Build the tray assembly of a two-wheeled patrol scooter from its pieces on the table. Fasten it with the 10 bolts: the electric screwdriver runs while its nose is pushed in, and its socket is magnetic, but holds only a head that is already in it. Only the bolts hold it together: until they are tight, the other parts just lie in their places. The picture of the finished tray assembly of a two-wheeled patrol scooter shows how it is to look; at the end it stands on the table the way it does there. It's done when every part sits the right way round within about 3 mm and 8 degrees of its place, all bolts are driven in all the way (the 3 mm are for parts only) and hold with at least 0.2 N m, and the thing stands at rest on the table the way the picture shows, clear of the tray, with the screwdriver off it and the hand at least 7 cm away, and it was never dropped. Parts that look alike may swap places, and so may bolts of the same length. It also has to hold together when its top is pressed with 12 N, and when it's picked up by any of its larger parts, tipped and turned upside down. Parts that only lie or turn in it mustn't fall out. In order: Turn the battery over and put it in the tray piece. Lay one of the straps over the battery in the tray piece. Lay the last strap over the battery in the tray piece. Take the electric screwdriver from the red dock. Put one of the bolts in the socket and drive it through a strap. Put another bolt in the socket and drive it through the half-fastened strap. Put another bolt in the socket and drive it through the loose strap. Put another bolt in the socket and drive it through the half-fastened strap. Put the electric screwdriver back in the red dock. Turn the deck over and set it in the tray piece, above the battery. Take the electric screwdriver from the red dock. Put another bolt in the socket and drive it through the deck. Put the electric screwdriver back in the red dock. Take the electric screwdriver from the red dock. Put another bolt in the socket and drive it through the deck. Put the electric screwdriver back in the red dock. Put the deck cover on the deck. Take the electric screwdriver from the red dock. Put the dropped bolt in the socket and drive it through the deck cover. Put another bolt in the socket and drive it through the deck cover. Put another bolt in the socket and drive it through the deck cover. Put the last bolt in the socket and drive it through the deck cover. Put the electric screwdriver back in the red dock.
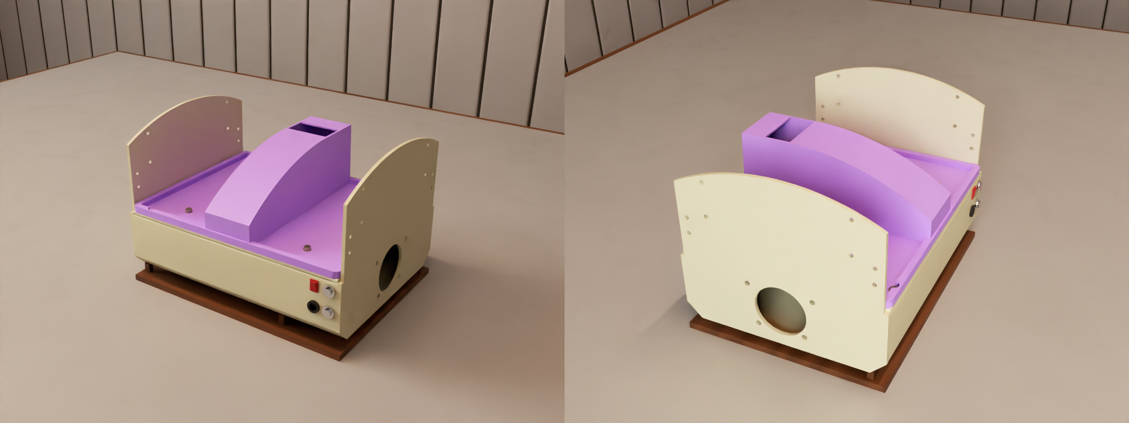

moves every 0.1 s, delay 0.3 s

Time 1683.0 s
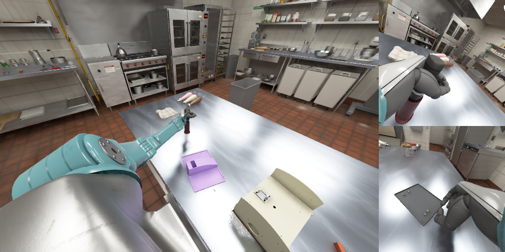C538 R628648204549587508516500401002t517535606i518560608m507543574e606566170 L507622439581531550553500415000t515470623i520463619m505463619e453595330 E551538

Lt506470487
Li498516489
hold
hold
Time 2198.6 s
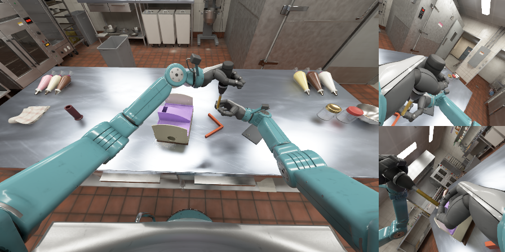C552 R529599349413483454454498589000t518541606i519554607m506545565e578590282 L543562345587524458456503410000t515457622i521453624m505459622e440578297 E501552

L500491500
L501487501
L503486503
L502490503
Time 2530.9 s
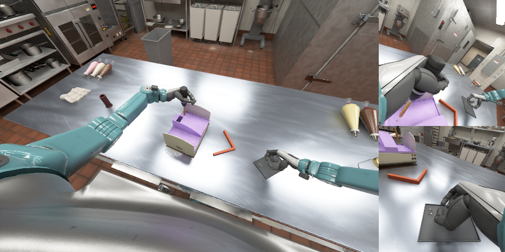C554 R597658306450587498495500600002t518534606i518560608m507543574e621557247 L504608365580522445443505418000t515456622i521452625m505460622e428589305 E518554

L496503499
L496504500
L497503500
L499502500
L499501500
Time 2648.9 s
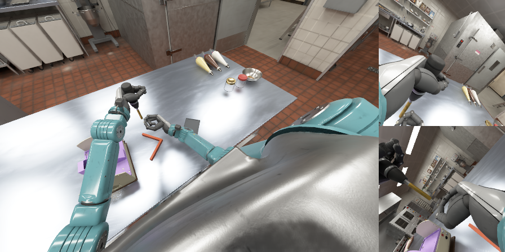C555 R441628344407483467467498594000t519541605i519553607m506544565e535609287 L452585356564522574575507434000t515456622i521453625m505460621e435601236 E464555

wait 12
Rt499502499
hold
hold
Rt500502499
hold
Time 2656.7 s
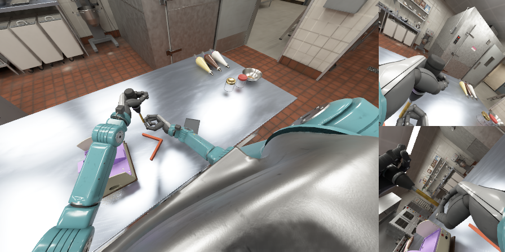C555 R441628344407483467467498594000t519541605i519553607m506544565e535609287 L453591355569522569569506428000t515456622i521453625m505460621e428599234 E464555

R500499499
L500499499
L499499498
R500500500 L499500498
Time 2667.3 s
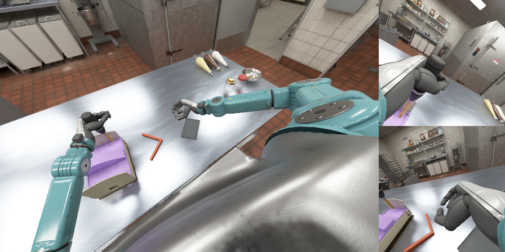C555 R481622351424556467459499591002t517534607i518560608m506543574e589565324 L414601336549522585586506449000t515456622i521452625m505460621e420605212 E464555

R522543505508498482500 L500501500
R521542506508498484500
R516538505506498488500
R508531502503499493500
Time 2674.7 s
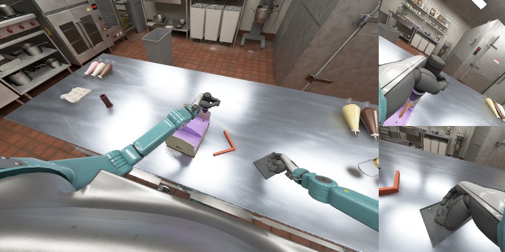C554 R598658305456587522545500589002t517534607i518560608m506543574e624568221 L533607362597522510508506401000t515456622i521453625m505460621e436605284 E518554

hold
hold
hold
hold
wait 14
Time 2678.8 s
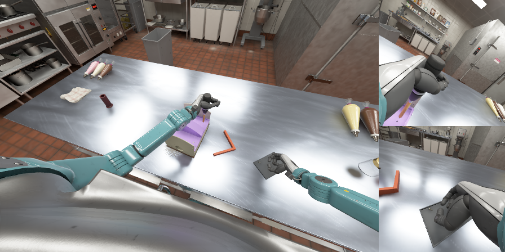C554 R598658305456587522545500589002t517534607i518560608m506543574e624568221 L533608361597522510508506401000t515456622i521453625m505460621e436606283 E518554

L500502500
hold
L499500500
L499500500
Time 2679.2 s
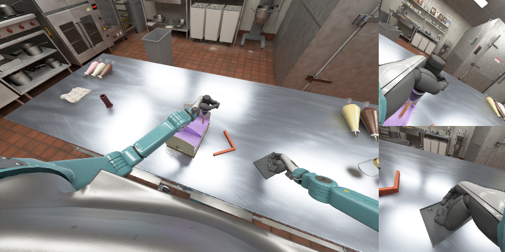C554 R598658305456587522545500589002t517534607i518560608m506543574e624568221 L533610361597522509508505401000t515456622i521453625m505460621e436606282 E518554

L499501500
L500499500
hold
hold
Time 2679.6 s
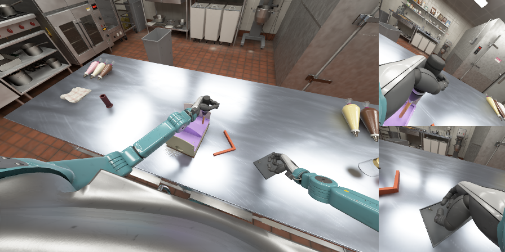C554 R598658305456587522545500589002t517534607i518560608m506543574e624568221 L533611361597522509508505401000t515456622i521453625m505460621e436606282 E518554

hold
hold
hold
hold
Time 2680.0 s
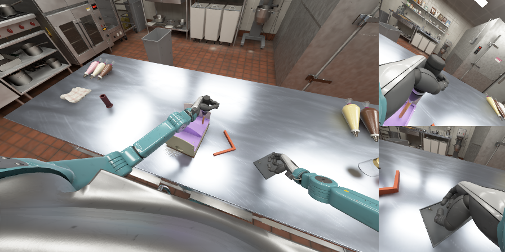C554 R598658305456587522545500589002t517534607i518560608m506543574e624568221 L533610361597522509508505401000t515456622i521453625m505460621e436606282 E518554

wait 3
L500498500
hold
hold
L501500500
hold
hold
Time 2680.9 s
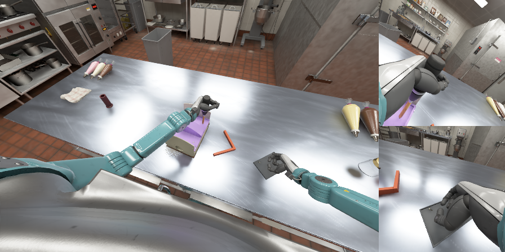C554 R598658305456587522545500589002t517534607i518560608m506543574e624568221 L533610361597522509508505401000t515456622i521453625m505460621e436606282 E518554

L500500500
L500501499
hold
hold
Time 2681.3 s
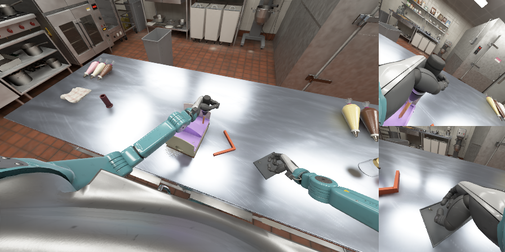C554 R598658305456587522545500589002t517534607i518560608m506543574e624568221 L533610361597522509508505401000t515456622i521453625m505460621e436606282 E518554

L500500500
L500502500
L500503500
L500503500
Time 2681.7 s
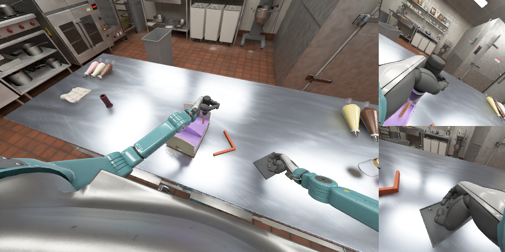C554 R598658305456587522545500589002t517534607i518560608m506543574e624568221 L533611361597522509508506401000t515456622i521453625m505460621e436606282 E518554

L500503500
L500502500
L500499500
hold
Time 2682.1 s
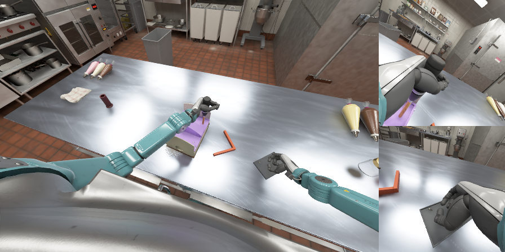C554 R598658305456587522545500589002t517534607i518560608m506543574e624568221 L533612361597522509508506401000t515456622i521453625m505460621e436606282 E518554

hold
hold
hold
hold
hold
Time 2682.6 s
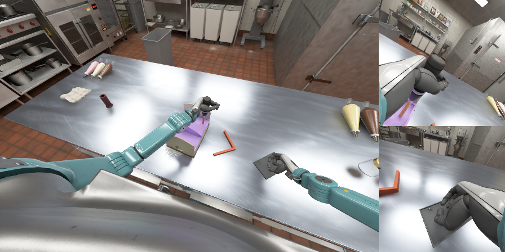C554 R598658305456587522545500589002t517534607i518560608m506543574e624568221 L533612361597522509508505401000t515456622i521453625m505460621e436606282 E518554

hold
L500501500
L500503500
L500506499
L500508499
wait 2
L499506500499501500500
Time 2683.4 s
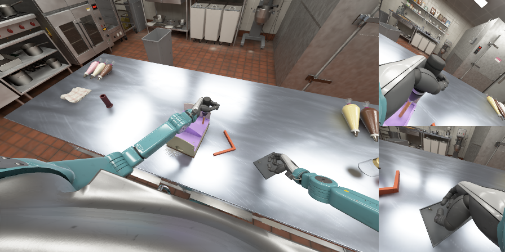C554 R598658305456587522545500589002t517534607i518560608m506543574e624568222 L533613361597522510508506401000t515456622i521453625m505460621e437606282 E518554

hold
hold
hold
L500506499
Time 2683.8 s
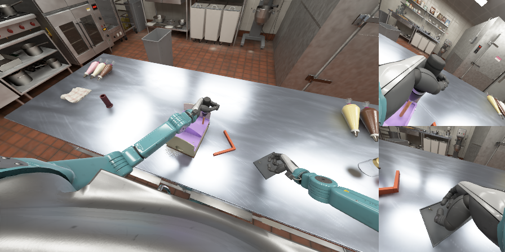C554 R598658305456587522545500589002t517534607i518560608m506543574e624568222 L533613361597523509508506400000t515456622i521453625m505460621e436606283 E518554

L500506499500501499500
L500506499
hold
L499507499
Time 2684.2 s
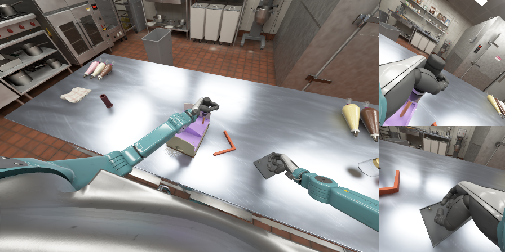C554 R598658305456587522545500589002t517534607i518560608m506543574e624568222 L533613361597523509507506400000t515456622i521453625m505460621e436606283 E518554

hold
hold
hold
L500507499499501499500
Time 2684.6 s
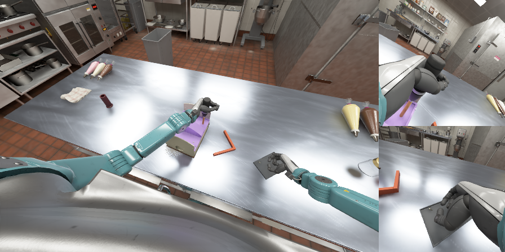C554 R598658305456587522545500589002t517534607i518560608m506543574e624568222 L533614361597523508507506400000t515456622i521453625m505460621e435605284 E518554

hold
hold
hold
hold
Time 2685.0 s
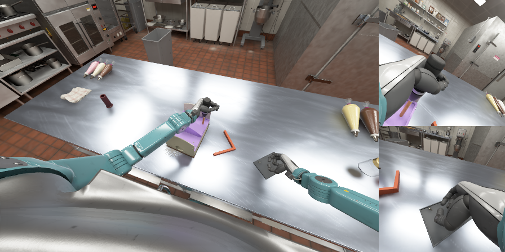C554 R598658305456587522545500589002t517534607i518560608m506543574e624568222 L533614361597523507506506400000t515456622i521453625m505460621e435605284 E518554

hold
L499507500
hold
L499507499499501499500
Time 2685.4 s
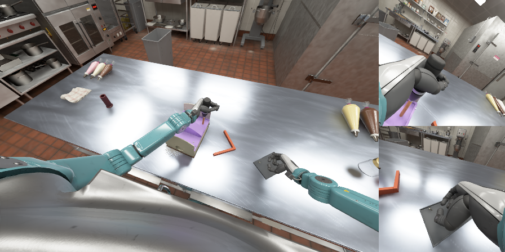C554 R598658305456587522545500589002t517534607i518560608m506543574e624568222 L533614361597523507506506400000t515456622i521453625m505460621e435605284 E518554

hold
hold
hold
L500500501500500501500
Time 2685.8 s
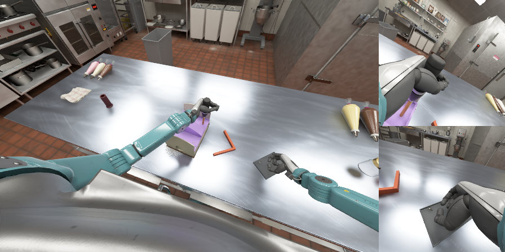C554 R598658305456587522545500589002t517534607i518560608m506543574e624568222 L533614361597523506505506400000t515456622i521453625m505460621e435605285 E518554

hold
hold
L500503499
hold
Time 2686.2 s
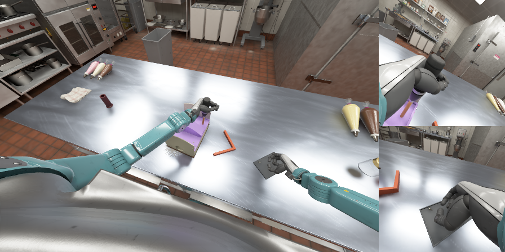C554 R598658305456587522545500589002t517534607i518560608m506543574e624568222 L533613361597525507505506400000t515456622i521453625m505460621e434605285 E518554

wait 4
L500498500
L500492500
L500485502500500499500
L500481504
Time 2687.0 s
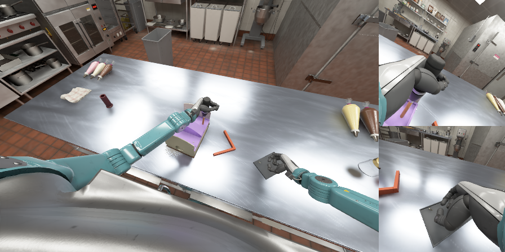C554 R598658305456587522545500589002t517534607i518560608m506543574e624568222 L533613361597524507505506400000t515456622i521453625m505460621e434605285 E518554

L501487503
L500495501
hold
hold
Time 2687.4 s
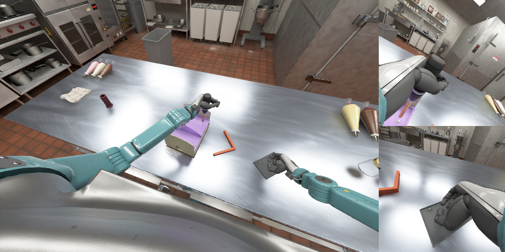C554 R598658305456587522545500589002t517534607i518560608m506543574e624568222 L533608362597523507505506400000t515456622i521453625m505460621e434604286 E518554

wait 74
L500499500
L501490500
L501477500i496534477
L500464499
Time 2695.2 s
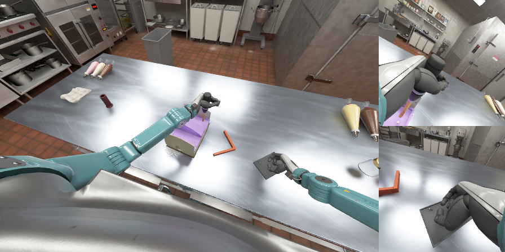C554 R598658305456587522545500589002t517534607i518560608m506543574e624568221 L533607362597523506505506400000t515456622i521453624m505460621e434604286 E518554

L499457498
L499461498
L499471500e499494510
L500483500
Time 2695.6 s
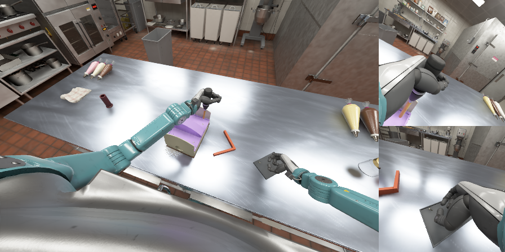C554 R598658305456587522545500589002t517534607i518560608m506543574e624568221 L533599362597523507505506400000t515456622i521452625m505460621e434603287 E518554

hold
hold
hold
hold
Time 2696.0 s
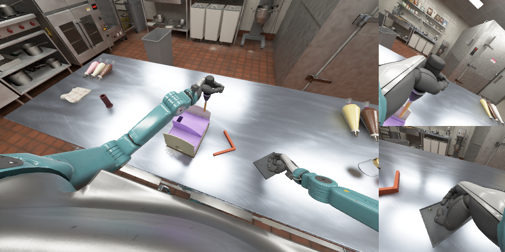C554 R598658305456587522545500589002t517534607i518560608m506543574e624568221 L533586361597523507505506400000t515456622i521452625m505460621e434601291 E518554

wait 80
R499500501500500499500
R496501502498500496500
R494502503497500494500
R494502504496500492500
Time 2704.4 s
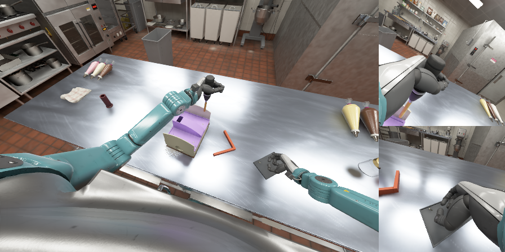C554 R598658305456587522545500589002t517534607i518560608m506543574e624568221 L533586361597523506505506400000t515456622i521453625m505460621e434601291 E518554

R494502503495500491500
R493502503495500491500
R493503503496500492500
R493503504496500492500
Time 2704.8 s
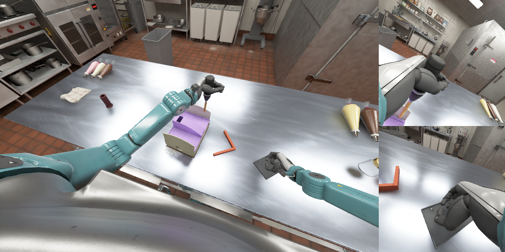C554 R596659306464592518545500589002t517534607i518560608m506543574e624566226 L533586361597523506505506400000t515456622i521453625m505460621e434601291 E518554

R494503503496500491500
R494504503496500492500
R495507502497500494500e494501515
R497510502
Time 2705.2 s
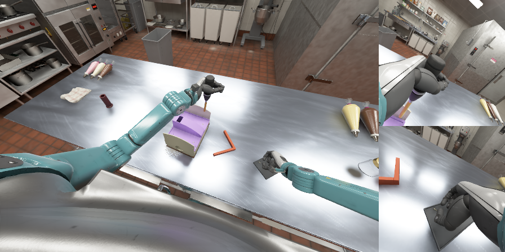C554 R594661307476596512545500589002t517534607i518560608m506543574e623566233 L533586361597523506505506400000t515456622i521453625m505460621e434601291 E518554

R498511500499500499500
R499507499
hold
hold
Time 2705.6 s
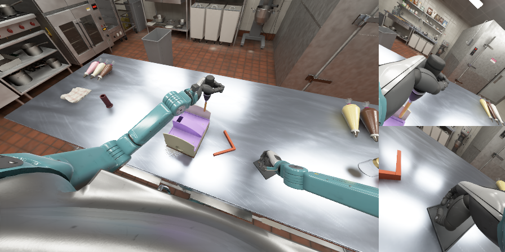C554 R592664308483598509545500589002t517534607i518560608m506543574e621567239 L533586361597523506505506400000t515456622i521453625m505460621e434601291 E518554

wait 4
R501501500
R501502501
R500503501
R501503501
R501503501
